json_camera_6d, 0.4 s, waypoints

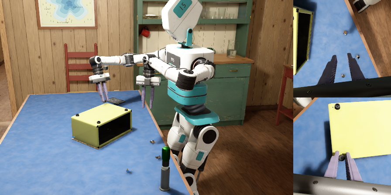R -271 13 1943, 23 97 3, -76 20 -61, 20. L 3 48 1668, -5 99 16, 98 8 -17, 32. Base. Camera 829, 1 -95 -33
{"right": {"position": [-0.271, 0.013, 1.943], "rotation": [0.601, -0.119, -0.790, -0.764, 0.202, -0.612], "gripper": 0.020}, "left": {"position": [0.003, 0.048, 1.668], "rotation": [0.180, -0.150, 0.972, 0.982, 0.079, -0.169], "gripper": 0.032}, "base": [0.000, 0.000, 0.000]}

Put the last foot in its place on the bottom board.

{"right": {"position": [-0.265, 0.027, 1.937], "rotation": [0.601, -0.119, -0.790, -0.764, 0.202, -0.612], "gripper": 0.016}, "left": {"position": [0.003, 0.048, 1.668], "rotation": [0.180, -0.150, 0.972, 0.982, 0.079, -0.169], "gripper": 0.032}, "base": [0.000, 0.000, 0.000]}
